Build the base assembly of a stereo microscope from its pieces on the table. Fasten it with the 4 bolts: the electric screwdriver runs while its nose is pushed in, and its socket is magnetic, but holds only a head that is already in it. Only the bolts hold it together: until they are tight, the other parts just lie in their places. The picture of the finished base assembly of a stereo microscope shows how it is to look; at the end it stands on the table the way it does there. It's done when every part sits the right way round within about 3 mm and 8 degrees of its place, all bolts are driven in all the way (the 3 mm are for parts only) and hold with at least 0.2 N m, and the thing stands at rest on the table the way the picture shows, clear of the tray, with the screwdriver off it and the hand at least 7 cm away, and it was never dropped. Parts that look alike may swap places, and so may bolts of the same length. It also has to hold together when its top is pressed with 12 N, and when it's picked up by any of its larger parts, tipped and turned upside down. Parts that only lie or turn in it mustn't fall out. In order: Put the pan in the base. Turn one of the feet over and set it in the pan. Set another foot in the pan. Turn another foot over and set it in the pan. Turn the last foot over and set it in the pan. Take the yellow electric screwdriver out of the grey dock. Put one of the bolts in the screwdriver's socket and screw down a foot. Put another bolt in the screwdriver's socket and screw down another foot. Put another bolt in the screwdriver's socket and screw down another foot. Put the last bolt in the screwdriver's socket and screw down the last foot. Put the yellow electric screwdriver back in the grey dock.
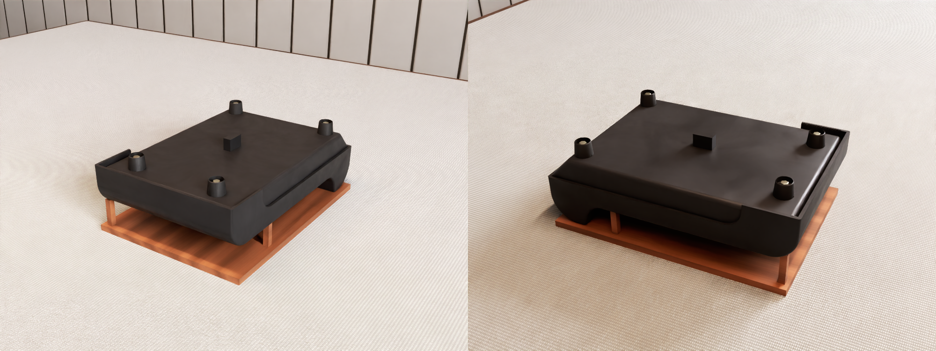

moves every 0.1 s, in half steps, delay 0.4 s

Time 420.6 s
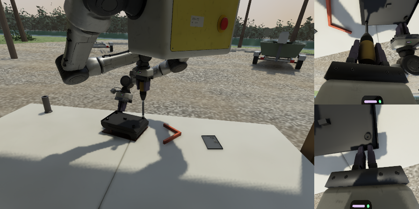C523 R446614482482588456407500538009e529539498 L482571462500600500418500558037e416536415

R548470486511482509500 L449462462e437446480
R569482475513474513500 L440470453
R589494470515470514500 L441480452
R597498468516468515500 L455488463
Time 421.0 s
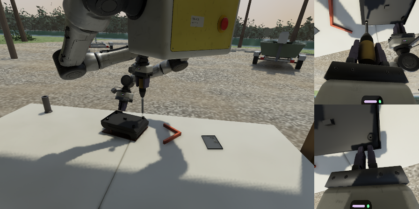C523 R448612481482589457407499537009e531538500 L481566460500600500418500558037e412531418

R596500470518468516500 L469492478
R595502471517466514500 L485496490
R597504468518466512500e574486510 L495498497
R597504468518466512500
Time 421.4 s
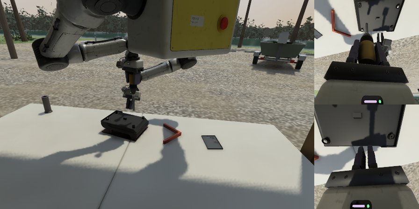C523 R463607476481591464403487519009e546535507 L469559451501600500418501558037e399522410

R596504470518466512500
R596506470518466512500
R597508468518466509500
R596508470519466508500e567484489
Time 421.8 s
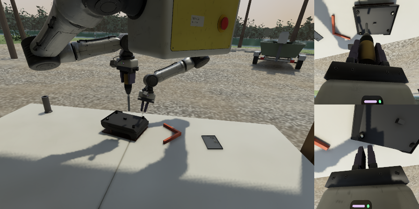C523 R484607469479594472403475491009e564533509 L464558448501600500418501558037e395521406

R596508470521466509500
R595508469521466509500
R596508467519466508500
R595508469520466506500e561482480
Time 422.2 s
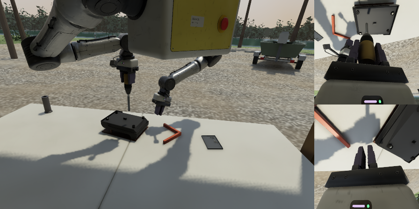C523 R506608463477595479412470463009e581530508 L464558448501600500418501558037e395521406

R593508470520466506500
R595510469521466504500
R597510468521466504500
R596512470521466504500e547482476
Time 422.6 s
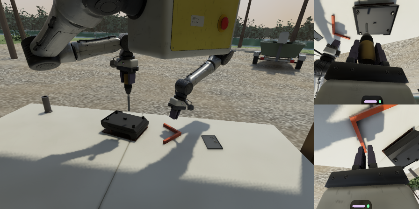C523 R527610456475596488427473437009e597527504 L464558448501600500418501558037e395521406

R594514473522466503500
R589518474521468501500
R583522475519472500500
R562526481514478500500
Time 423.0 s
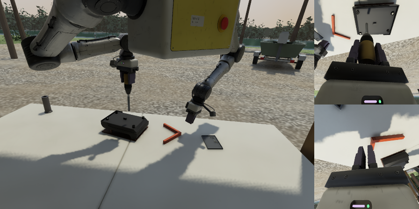C523 R548612449473596496448482417009e610523498 L464558448501600500418501558037e395521406

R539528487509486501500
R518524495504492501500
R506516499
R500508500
